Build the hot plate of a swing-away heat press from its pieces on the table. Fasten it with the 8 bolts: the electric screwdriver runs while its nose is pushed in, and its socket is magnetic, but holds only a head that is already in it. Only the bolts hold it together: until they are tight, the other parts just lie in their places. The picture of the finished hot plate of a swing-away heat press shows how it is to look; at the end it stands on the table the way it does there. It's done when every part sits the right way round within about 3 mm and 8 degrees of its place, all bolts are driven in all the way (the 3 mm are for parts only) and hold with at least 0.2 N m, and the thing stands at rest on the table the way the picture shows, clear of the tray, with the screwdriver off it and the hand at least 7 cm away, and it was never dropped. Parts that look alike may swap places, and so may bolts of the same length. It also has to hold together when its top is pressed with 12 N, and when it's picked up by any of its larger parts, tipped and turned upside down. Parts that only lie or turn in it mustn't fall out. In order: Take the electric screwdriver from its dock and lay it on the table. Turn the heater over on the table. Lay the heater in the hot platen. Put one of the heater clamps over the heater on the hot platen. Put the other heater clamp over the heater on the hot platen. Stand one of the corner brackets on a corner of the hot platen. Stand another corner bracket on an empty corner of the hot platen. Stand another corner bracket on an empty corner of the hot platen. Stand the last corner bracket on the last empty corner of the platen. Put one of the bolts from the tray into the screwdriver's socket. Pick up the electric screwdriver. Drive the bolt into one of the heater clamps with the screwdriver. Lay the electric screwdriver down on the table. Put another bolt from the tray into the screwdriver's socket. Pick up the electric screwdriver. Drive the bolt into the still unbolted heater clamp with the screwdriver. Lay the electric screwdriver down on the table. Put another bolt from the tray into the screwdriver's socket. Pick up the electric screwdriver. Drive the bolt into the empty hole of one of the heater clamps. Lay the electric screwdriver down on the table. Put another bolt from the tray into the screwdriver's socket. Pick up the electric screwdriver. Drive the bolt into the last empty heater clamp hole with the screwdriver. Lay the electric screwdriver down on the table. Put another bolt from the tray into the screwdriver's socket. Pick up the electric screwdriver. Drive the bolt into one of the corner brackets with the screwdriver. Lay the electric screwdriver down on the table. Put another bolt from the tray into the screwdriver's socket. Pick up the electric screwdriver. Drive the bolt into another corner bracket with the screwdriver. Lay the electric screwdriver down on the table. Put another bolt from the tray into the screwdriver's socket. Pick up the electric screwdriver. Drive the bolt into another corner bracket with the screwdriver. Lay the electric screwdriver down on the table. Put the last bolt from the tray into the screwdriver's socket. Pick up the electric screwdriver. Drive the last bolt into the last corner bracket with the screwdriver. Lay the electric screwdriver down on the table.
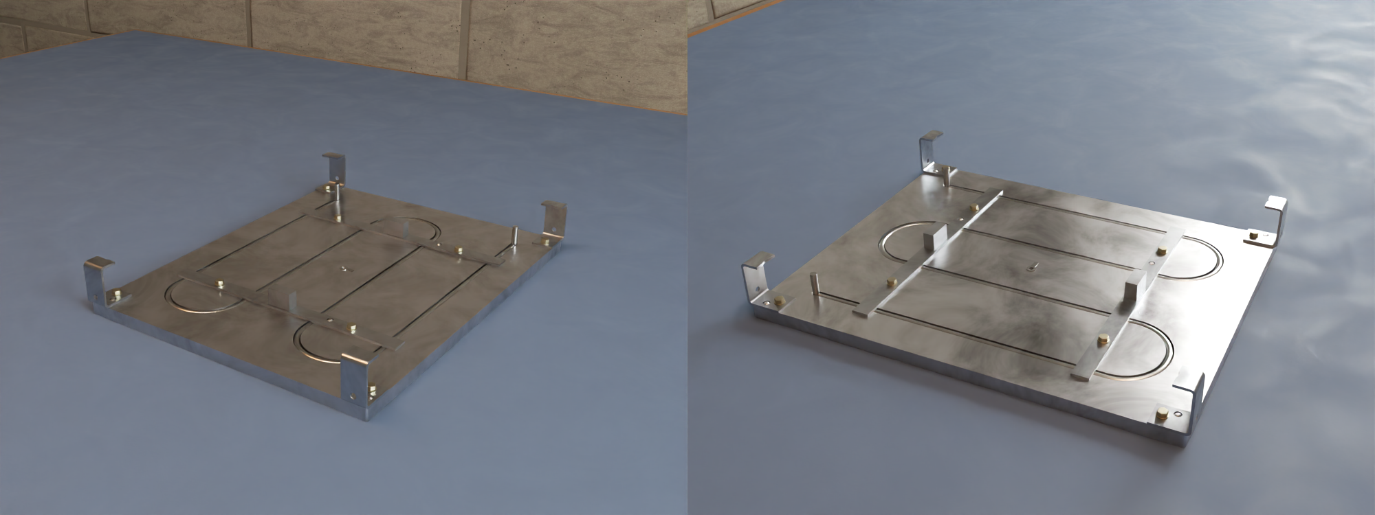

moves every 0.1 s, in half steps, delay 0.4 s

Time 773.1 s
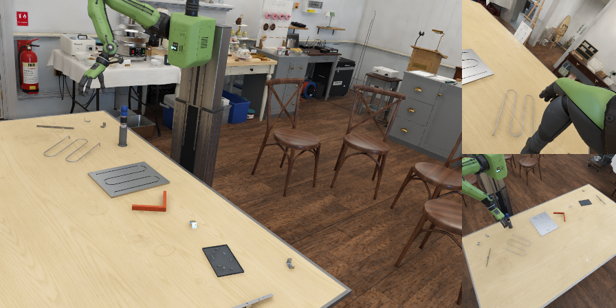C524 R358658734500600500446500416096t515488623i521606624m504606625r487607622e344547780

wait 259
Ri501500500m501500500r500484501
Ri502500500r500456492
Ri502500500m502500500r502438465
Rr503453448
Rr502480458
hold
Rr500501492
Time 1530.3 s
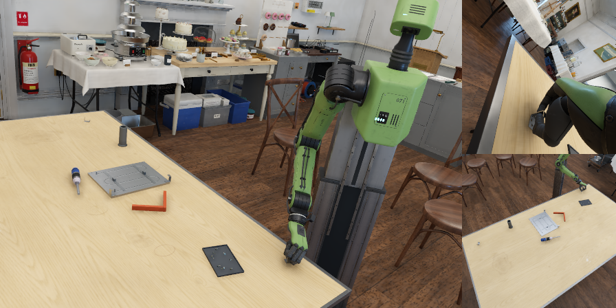C524 R585723538463590476526486404000t517538606i519551607m507544570r490540563e602644633

R502494500m500500497r500501498
R502486500m500500497r500501498
R502478500m500501498
R500476500r500501499
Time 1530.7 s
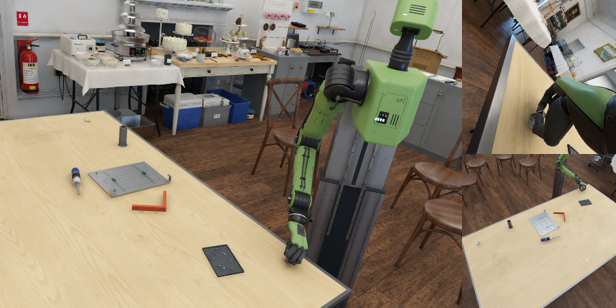C524 R585723538463590476526486405000t518539606i520551608m507544566r490541559e602644633

R500482500t502509495r500501499
R500488500
hold
hold
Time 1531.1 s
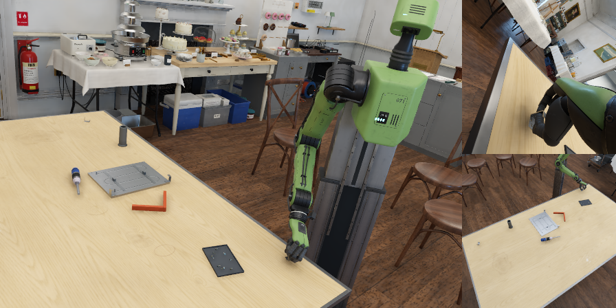C524 R585720538463590476526486405000t517539606i520551608m507544563r490542557e602643634

R500500500
hold
hold
hold
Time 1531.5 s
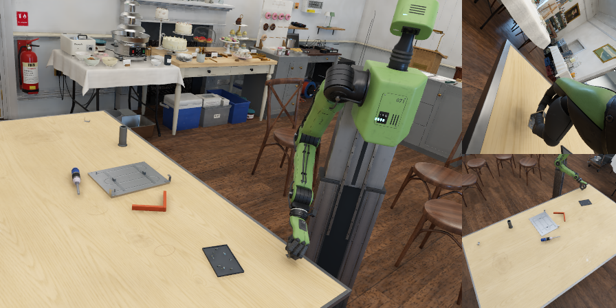C524 R585718538463590476526486405000t517539606i520551608m507545563r490543556e602642635

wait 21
Rt503509495
hold
hold
hold
hold
hold
hold
hold
hold
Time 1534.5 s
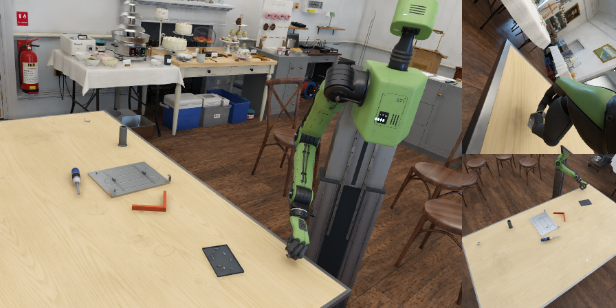C524 R585718538463590476526486405000t518539606i520551608m507545563r490543556e602642635

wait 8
R500498500
R502482500
R500462500
R471456491
R434462481498502498500
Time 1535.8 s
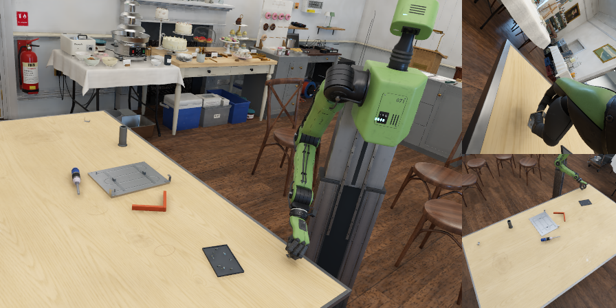C524 R585718538463590476526486405000t519539606i520550607m507545563r490543556e602642635

R409470472500504498500
R402476471502508498500t501508496
R400480471505512497500
R397482476507518497500
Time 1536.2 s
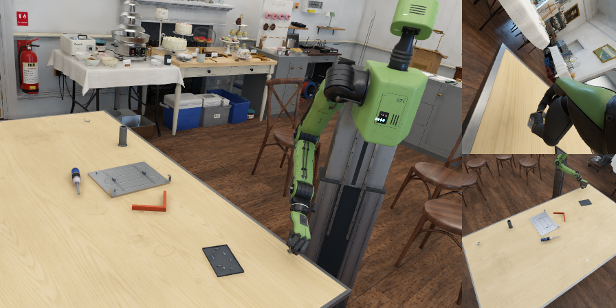C524 R583712538464590476526486405000t519539606i520550607m507545563r490543556e598640637

R392484479509522497500
R391488487510528500500
R395492494511532498500
R400496503509536497500
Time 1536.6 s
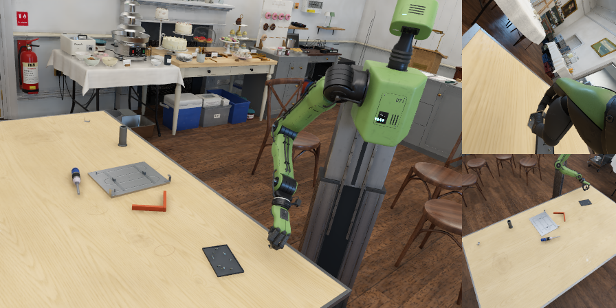C524 R563706533465591479521486403000t518539606i520550607m507545563r490543556e574637633

R407498508508538499500
R414498516508538499500
R421500521506538501500
R425502524506536501500
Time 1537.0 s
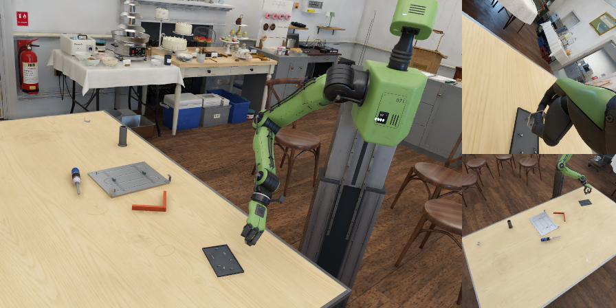C524 R541703532464593492502493400000t518539606i520550607m507545563r490543556e555629626

R430502527504538501500
R434502531504538501500
R435502536504538503500
R436502540501538504500
